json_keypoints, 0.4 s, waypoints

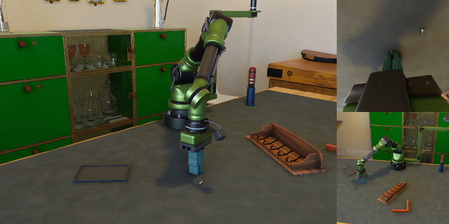R 345 -298 12, 0 0 -100, -14 99 0, 6. Camera 920 -933 443, -71 65 -29, 68 74 0
{"arm": {"points": [345.1, -297.5, 132.1, 347.1, -310.6, 12.2, 343.5, -284.4, 12.1]}}

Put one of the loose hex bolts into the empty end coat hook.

{"arm": {"points": [344.2, -292.0, 146.3, 346.5, -301.8, 26.1, 342.3, -276.3, 26.7]}}
